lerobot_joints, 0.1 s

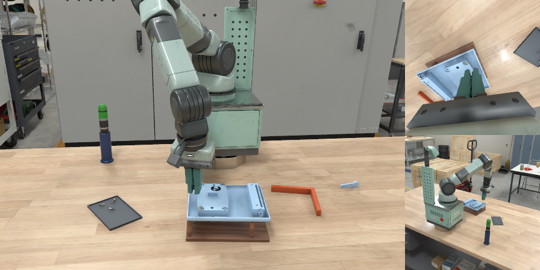R joints 42 55 40 99 -40 53 -143, 457 -140 136, -15 6 -99, -34 -94 0, 7. Camera 1257 -218 573, -93 11 -35, 11 99 1
{"j1.pos": 41.6, "j2.pos": 55.0, "j3.pos": 40.3, "j4.pos": 98.6, "j5.pos": -40.1, "j6.pos": 52.7, "j7.pos": -143.0, "grip.pos": 7}

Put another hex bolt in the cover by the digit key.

{"j1.pos": 37.7, "j2.pos": 59.3, "j3.pos": 41.7, "j4.pos": 92.1, "j5.pos": -39.4, "j6.pos": 61.5, "j7.pos": -149.5, "grip.pos": 5}
